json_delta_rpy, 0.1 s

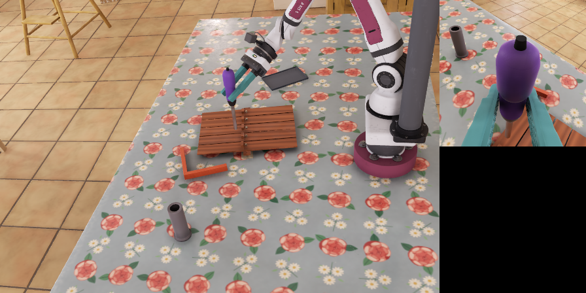R 436 -5 216, 62 59 -52, 69 -72 0, 30. Camera 111 1071 959, 26 -73 -64, -97 -22 -14

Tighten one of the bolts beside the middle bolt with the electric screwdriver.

{"arm": {"position": {"x": -1.7, "y": -5.8, "z": -11.7}, "rotation": {"roll": 0.0, "pitch": 0.0, "yaw": -0.7}, "grip": 0.25}}
